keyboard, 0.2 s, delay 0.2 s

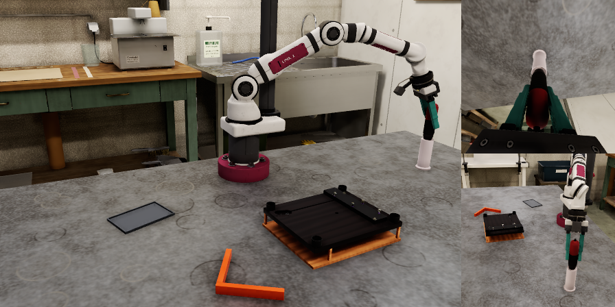R 663 378 1339, 37 93 3, -7 -1 100, 34. Camera 537, 0 34 94, 100 0 0

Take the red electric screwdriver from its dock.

> r20 x34
